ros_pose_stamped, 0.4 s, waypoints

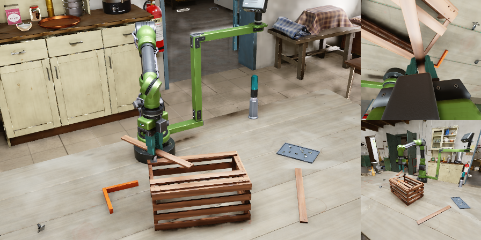R 312 -111 221, 0 -1 -100, 40 -91 1, 23. Camera 1514 -548 981, -81 36 -46, 42 90 -4
pose: {position: {x: 0.3116, y: -0.1115, z: 0.2214}, orientation: {x: 0.978, y: 0.206, z: -0.003, w: 0.005}}
gripper: {position: 0.0228}

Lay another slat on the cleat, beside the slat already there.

pose: {position: {x: 0.3574, y: -0.0427, z: 0.2163}, orientation: {x: 0.890, y: 0.457, z: 0.000, w: 0.001}}
gripper: {position: 0.0002}
